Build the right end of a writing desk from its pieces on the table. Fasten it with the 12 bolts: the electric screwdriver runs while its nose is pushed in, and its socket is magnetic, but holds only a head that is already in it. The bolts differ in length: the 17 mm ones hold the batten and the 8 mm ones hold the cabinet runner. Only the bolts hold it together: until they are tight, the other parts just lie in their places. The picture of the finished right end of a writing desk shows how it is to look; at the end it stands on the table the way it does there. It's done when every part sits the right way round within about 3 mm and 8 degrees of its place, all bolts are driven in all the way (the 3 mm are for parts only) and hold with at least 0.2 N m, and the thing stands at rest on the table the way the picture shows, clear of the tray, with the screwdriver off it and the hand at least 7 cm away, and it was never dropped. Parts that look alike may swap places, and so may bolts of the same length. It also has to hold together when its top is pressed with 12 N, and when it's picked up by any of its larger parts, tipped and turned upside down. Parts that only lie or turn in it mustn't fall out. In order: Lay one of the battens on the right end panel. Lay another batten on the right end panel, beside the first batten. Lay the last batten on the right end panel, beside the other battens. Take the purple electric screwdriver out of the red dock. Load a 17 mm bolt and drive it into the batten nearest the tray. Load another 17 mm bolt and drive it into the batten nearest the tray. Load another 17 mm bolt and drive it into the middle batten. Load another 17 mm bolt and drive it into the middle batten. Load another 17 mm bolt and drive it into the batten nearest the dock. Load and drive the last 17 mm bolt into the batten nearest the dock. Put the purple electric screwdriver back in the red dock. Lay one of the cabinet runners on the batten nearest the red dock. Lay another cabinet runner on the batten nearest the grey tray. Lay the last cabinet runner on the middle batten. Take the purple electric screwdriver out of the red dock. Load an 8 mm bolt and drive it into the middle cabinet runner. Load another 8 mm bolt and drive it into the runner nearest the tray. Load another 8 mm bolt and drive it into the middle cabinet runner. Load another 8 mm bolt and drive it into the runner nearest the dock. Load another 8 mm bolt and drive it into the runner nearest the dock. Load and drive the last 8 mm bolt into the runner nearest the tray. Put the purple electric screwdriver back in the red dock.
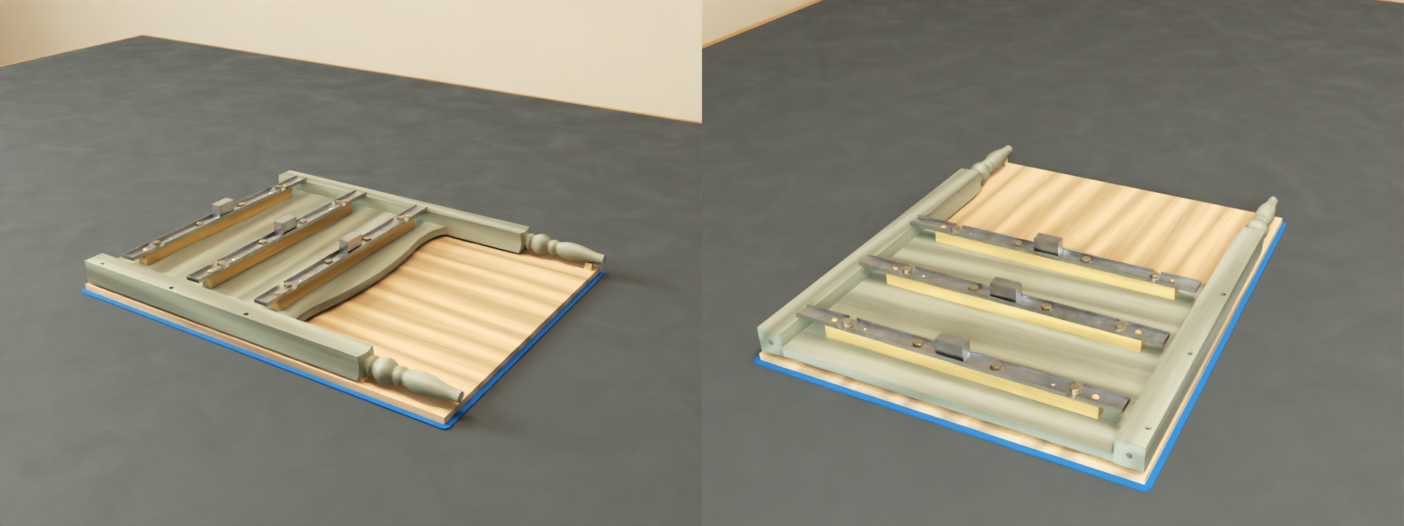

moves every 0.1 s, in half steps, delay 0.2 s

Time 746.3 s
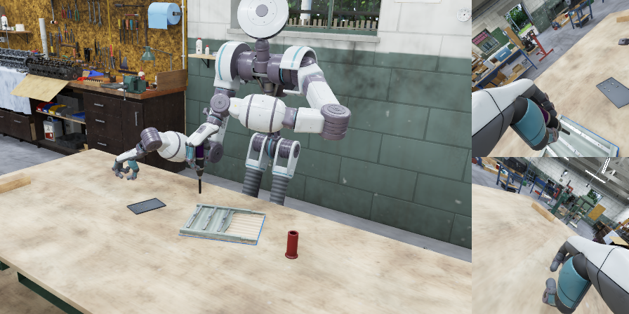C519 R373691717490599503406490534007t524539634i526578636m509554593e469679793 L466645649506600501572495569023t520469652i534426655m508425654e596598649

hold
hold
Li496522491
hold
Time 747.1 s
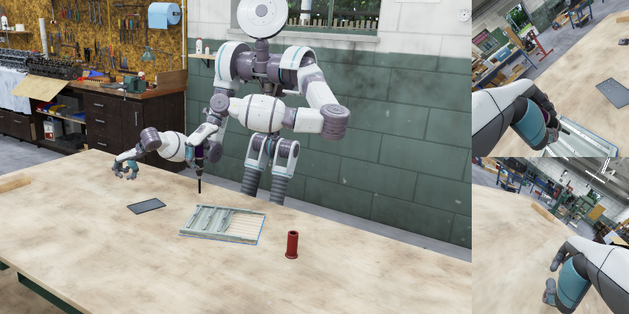C519 R373691717490599503406490534007t524539634i526578636m509554593e469679794 L465645650506600501572495569024t520469652i533425655m508425654e596598649

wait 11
Lm499520490
hold
hold
hold
Li498523490
hold
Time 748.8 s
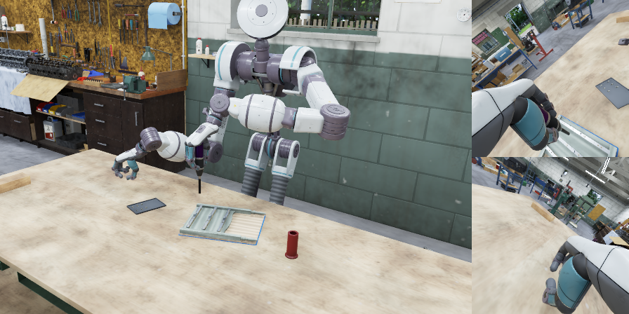C519 R373691717490599503406490534007t524539634i526578636m509554593e469679794 L465645650506600501572495569023t520469652i532425655m507425654e596598649

hold
Li495520492
Li494519492
hold
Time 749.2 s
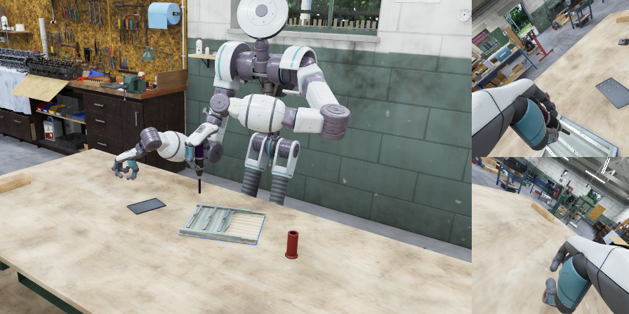C519 R373691717490599503406490534007t524539634i526578636m509554593e469679794 L465645650506600501572495569022t520469652i536428654m507425654e596598649

hold
hold
R501498498t500504500i500496500 L496498500501500498500i496520491
R503494493500498500500t500503499i500498499 L486496502503500497500
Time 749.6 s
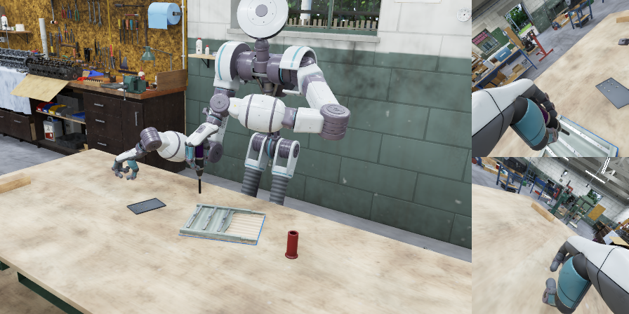C519 R373691717490599503406490534007t524539634i526578636m509554593e469679794 L465645650506600501572495569022t520469652i534427654m506425654e596598649

R508494482501492498500t501509496i502491496m500500497 L467494505507500494500
R516500465500484496500t502516492i503485492m500499496 L446494508509500489500
R521512448498476495500t503521489i504481489e483496503 L427496511514500484500
R525524430498468495500t502516493i502486493m500500496e449494525 L411496512517500481500
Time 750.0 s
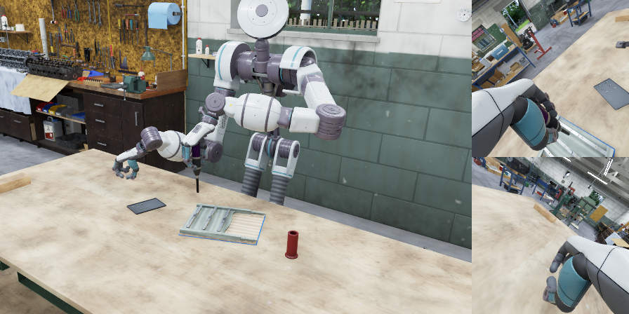C519 R375690713491600503404491528000t525547630i528569632m509554591e469679792 L459645651510599506572489569022t519469652i535428654m507425654e587598648

R528534423499464493500t499493504i499507505m500500503e420486536 L402496513518500480500
R532540420498462490500m500501504e409478536 L400498512518500480500
R529542425498464490500e425478525 L406498510517500481500m501520489
R526542437497470492500 L419500509516500485500
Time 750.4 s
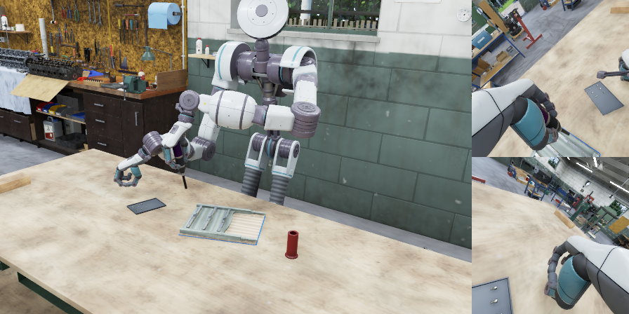C519 R381697697495600502400495504000t525547632i529570634m509554591e454676798 L440644653524595520569469566022t519469652i535428654m507425654e560596650

R523536453497478492500 L437500509512500488500
R516526470496486494500i499500500 L458498505506500492500t505467489
R507516485 L476498505503500497500
R502508495 L490498502
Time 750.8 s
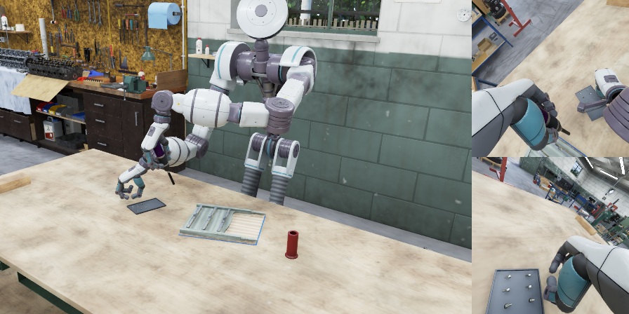C519 R386705687500600501401500487000t524543633i527573635m509555593e450674797 L426645655534589529565455562023t519469652i535428654m509425654e540594655

R503500499
hold
hold
Li495520491
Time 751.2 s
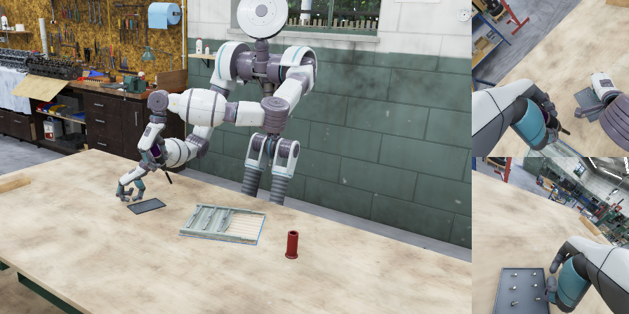C519 R386706686500600500401500487000t524543633i527573635m509555593e451675797 L425645656534589530565455562023t520469652i535428654m509425654e539594655

Lt506467489
hold
hold
hold
hold
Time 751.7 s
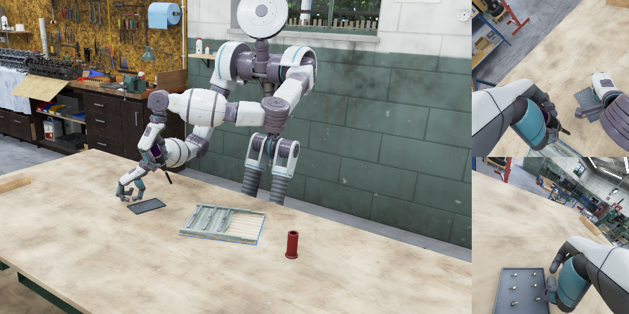C519 R386706686500600500401500487000t524543633i527573635m509555593e451675797 L425645656534589530565455562023t520469652i535428654m509425654e539594655

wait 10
Lt506466489
hold
Li495521491
hold
hold
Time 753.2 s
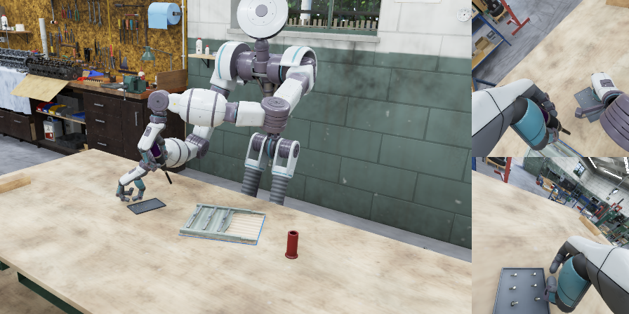C519 R386706686500600500401500487000t524543633i527573635m509555593e451675797 L425645656534589530565455562023t521469652i535427654m509425654e539594655

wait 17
Lt506466490
hold
hold
hold
Lt506466489
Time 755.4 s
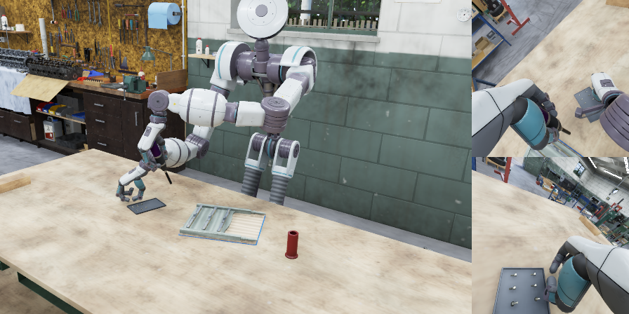C519 R386706686500600500401500487000t524543633i527573635m509555593e451675797 L425645656534589530565455562023t521469653i535427654m509425654e539594655

hold
hold
hold
hold
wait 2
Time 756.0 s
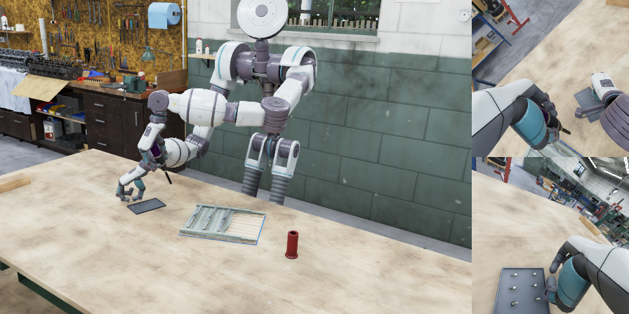C519 R386706686500600500401500487000t524543633i527573635m509555593e451675797 L425645656534589530565455562023t522469653i535427654m509425654e539594655

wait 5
Lm499521488
hold
R502500496500498500500t500498500i500502500 Lt505466489
R505502489500496500500 Lm497521489
R507502479500494500500
R511504470500490500500e484490491
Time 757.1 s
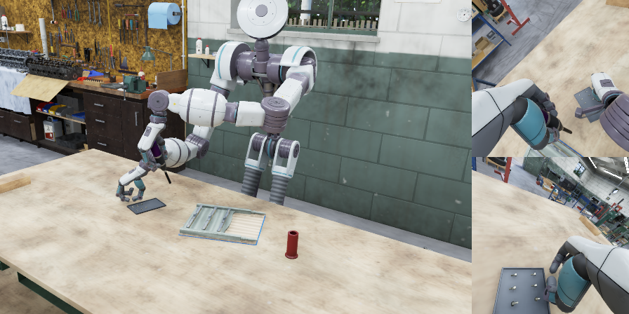C519 R386706686500600500401500486001t524543633i527574635m509555593e451674797 L425645656534589530565455562023t522470653i535427654m511425654e539594655

R512504468499490502500e476488496 Lm497521488
R509506475499492502500
R507508484500494500500 L499498502
R504506491
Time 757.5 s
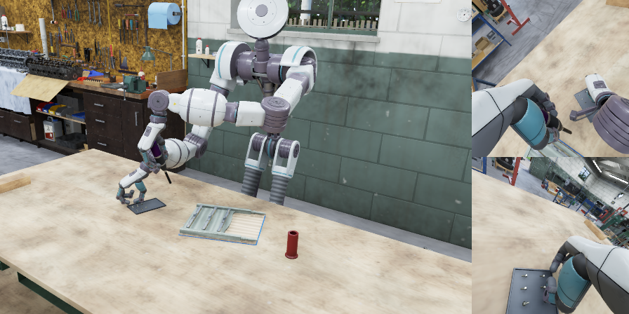C519 R389707680499600500402499480003t524541633i527575635m509555593e447673795 L425645656534589530565455562023t522470653i535427654m511425655e539594655

R501504498
hold
hold
R500500500
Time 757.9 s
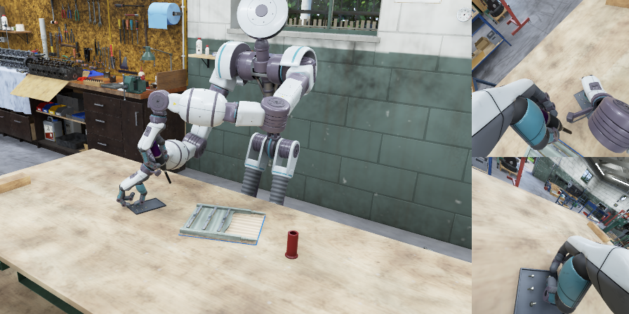C519 R389708678499600500403499478003t524541633i527575635m509555593e448672794 L425645656534589530565455562023t522470653i535427654m511425655e539594655

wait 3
R502500501
hold
R500502500 Lt506466489
hold
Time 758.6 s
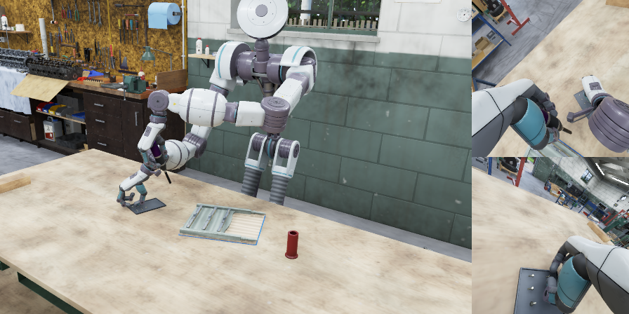C519 R389708678499600500403499478003t524541633i527575635m509555593e448673794 L425645656534589530565455562023t522470653i535427654m511425655e539594655

hold
Lt505466489
hold
Ri499501501e520506494
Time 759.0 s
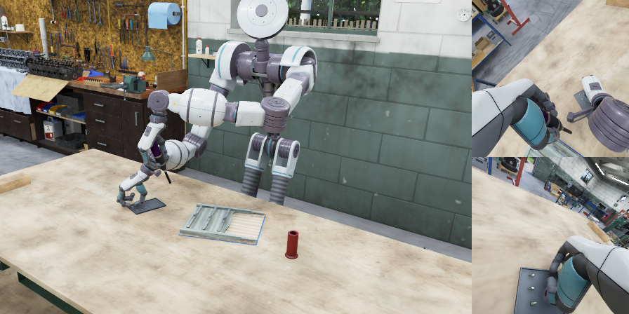C519 R389709678499600500403499478003t524541633i527574635m509555593e448673794 L425645656534589530565455562023t523470653i535427654m511425654e539594655

hold
R502500501e500500500
R502500501e481496507
R504500502e478494510
